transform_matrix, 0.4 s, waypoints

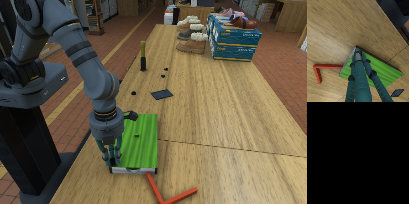R 506 -229 65, 0 -1 -100, -99 14 0, 23. Base. Camera 698 -637 610, -11 82 -57, 99 14 2
matrix: -0.137 -0.991 -0.003 0.506 -0.990 0.137 -0.012 -0.229 0.012 0.002 -1.000 0.065; gripper: 0.023
base: 0.000 0.000 0.000

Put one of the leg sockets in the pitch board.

matrix: -0.137 -0.991 -0.007 0.505 -0.991 0.137 -0.004 -0.228 0.005 0.007 -1.000 0.058; gripper: 0.000
